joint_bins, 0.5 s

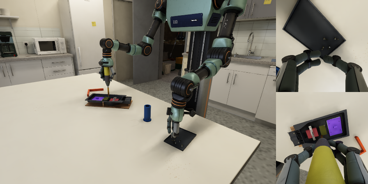R joints 18 12 86 11 -102 59, 518 -314 939, 3 -1 -100, 50 -87 2, 27, tips 0 -22 145, 12 24 146, -12 21 146. L joints 16 4 64 8 -76 -133, 510 261 797, 6 -7 -100, 65 76 -1, 5, tips 0 11 129, 12 -11 131, -12 -10 131. Torso joints 868. Base. Camera 996 618 1221, -59 -73 -35, -78 63 0

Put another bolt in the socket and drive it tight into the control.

128 127 125 127 131 127 26 128 128 128 128 128 128 128 128 128 128 128 128 128 128 128 10 128 128 128 128 128 128 128 128 128 128 128 128 128
